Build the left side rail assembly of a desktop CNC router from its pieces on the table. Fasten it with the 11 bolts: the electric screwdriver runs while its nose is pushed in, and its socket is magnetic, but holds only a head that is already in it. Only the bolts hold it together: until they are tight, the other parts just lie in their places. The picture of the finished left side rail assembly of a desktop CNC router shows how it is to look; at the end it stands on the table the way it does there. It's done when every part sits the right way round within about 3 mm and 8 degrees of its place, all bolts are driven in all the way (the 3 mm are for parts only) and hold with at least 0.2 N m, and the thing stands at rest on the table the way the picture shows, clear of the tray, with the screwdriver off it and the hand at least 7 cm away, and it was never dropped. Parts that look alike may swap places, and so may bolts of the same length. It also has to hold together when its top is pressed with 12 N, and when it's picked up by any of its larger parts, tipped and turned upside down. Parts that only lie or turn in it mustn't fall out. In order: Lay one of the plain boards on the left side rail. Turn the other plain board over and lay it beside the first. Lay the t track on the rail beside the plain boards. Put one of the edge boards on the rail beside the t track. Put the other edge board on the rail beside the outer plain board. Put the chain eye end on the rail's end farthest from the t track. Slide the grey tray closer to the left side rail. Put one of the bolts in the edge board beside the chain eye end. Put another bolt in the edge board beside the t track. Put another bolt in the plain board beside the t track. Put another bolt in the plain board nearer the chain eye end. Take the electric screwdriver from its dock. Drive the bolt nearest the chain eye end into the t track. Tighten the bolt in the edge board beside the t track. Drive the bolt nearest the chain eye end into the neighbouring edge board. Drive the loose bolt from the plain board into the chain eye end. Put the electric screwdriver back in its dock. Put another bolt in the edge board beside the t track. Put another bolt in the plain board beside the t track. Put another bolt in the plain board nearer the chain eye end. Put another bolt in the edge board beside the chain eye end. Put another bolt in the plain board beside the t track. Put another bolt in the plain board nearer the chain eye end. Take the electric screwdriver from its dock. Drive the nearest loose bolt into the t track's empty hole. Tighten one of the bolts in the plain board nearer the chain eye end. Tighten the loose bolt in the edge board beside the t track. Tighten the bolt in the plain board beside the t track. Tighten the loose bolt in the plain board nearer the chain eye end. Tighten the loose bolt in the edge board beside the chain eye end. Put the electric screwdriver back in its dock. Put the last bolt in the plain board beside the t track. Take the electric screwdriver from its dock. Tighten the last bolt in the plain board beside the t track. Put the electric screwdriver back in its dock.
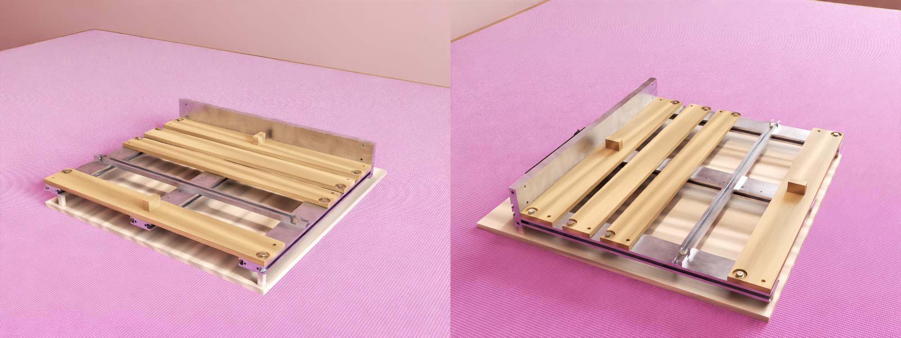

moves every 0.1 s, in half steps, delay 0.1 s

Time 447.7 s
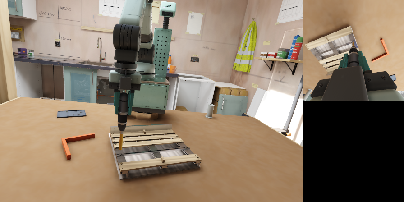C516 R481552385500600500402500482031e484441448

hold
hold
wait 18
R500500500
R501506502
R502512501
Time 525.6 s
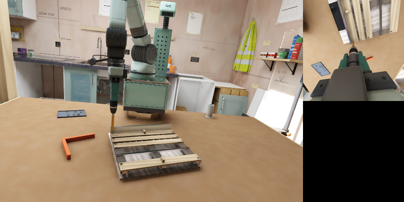C516 R466552422501600500527500404031e462428471

hold
hold
hold
hold
hold
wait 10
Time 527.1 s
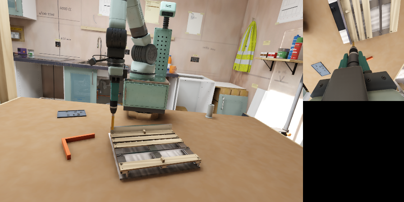C516 R466552422501600500527500404031e462428471

hold
hold
hold
hold
hold
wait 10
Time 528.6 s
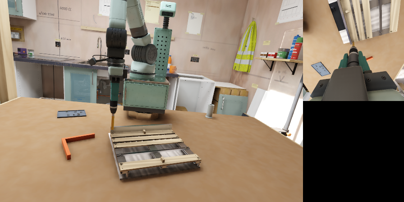C516 R466552422501600500527500404031e462428471

hold
hold
hold
hold
hold
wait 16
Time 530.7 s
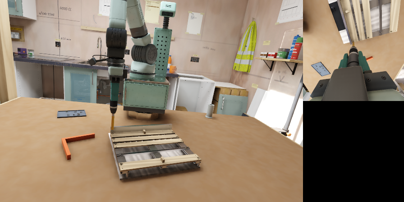C516 R466552422501600500527500404031e462428471

R500500500
R500506500
R502514499
R502510499
hold
hold
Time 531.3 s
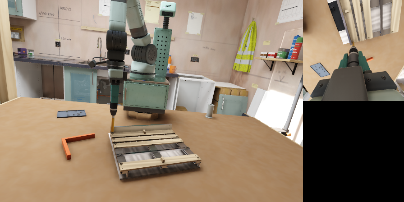C516 R466554422501600500527500404031e461429470

hold
hold
hold
R500500500
hold
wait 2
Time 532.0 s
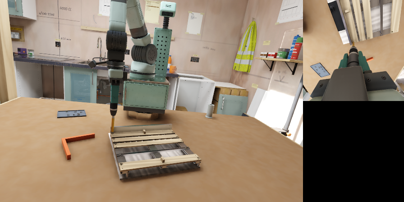C516 R467554422501600500527500404031e461429470

R500500500
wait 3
R500500500
hold
hold
R500500500
hold
hold
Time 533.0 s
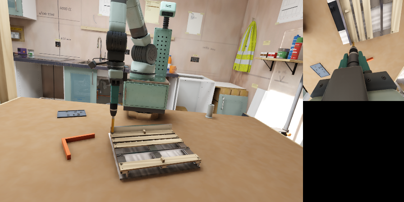C516 R466555422501600500527500404031e461430469

hold
R500500500
hold
hold
R500500500
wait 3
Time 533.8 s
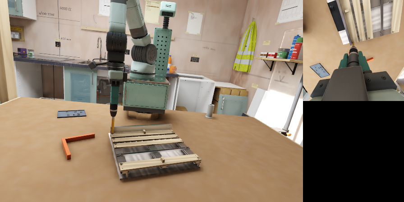C516 R467555422501600500527500404031e461430469

R500500500
hold
hold
hold
R500500500
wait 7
R500500500
hold
hold
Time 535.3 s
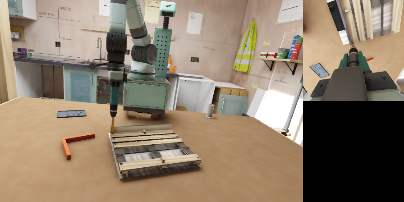C516 R467556422501600500527500404031e461430468

R500500500
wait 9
R500500500
hold
hold
R500500500
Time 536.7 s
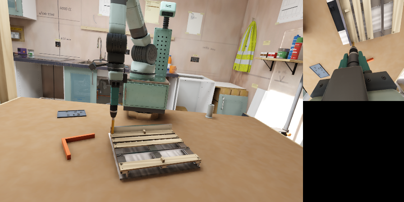C516 R467556422501600500527500404031e461430468

hold
hold
hold
hold
hold
hold
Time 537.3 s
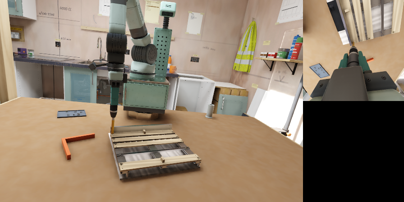C516 R467556422501600500527500404031e461430468

hold
hold
R502502501
R503500503
hold
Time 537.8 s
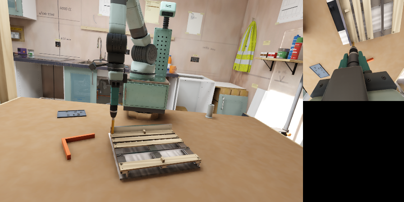C516 R467556422500600500527500404031e461430468

hold
R498502501
hold
R498500501
R498500499
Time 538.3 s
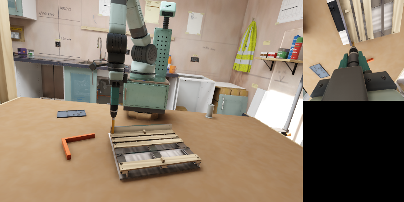C516 R467556422501600500527500404031e461430468

hold
R499500498
R501500498
hold
R502500499
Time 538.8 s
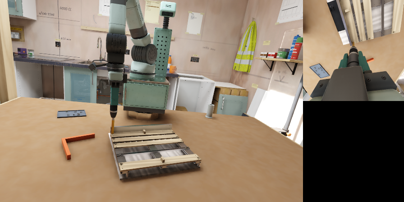C516 R467556422501600501527500404031e461430468

R502500499
hold
R502500499
R502502501
hold
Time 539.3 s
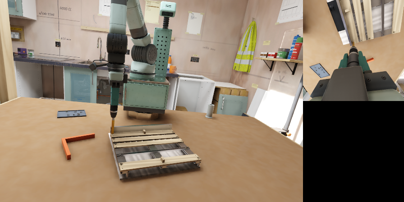C516 R467556422500600501527501404031e461430468

R500500500
hold
hold
hold
hold
hold
